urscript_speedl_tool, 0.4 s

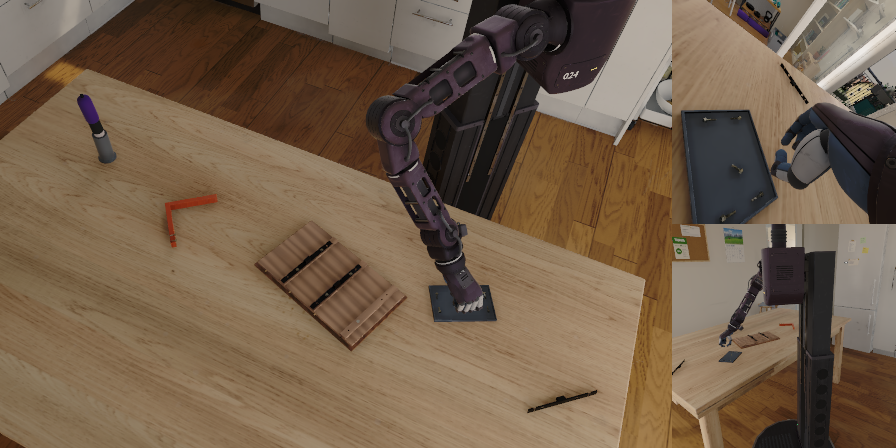R 351 1147 683, 3 100 -3, 66 -4 -75, 1, tips 14 29 91, 15 50 92, 5 36 62, -9 34 55, -18 33 50. Base. Camera 1208, 4 79 62, 100 -6 0

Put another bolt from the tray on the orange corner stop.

speedl(in_tool([0.020, -0.046, 0.065, 0.08, -0.01, -0.03]), a=5)
rq_move(251)
set_thumb([0.000, 0.000, 0.000])
set_index([0.000, 0.000, 0.000])
set_middle([0.000, 0.000, 0.000])
set_ring([0.000, 0.000, 0.000])
set_little([0.000, 0.000, 0.000])
set_base([0.000, 0.000, 0.000])
